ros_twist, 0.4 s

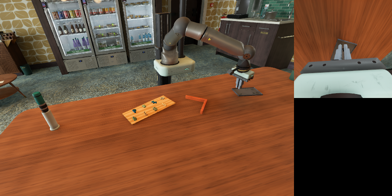R 557 260 67, -13 20 -97, -97 -21 9, 6. Base. Camera 1220 -443 522, -84 15 -53, 22 97 -8

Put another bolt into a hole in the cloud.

twist: {linear: {x: -0.034, y: -0.229, z: 0.007}, angular: {x: 0.16, y: 0.60, z: -1.68}}
gripper: {position: 0.003}
cmd_vel: {linear: {x: 0.000, y: 0.000}, angular: {z: 0.000}}
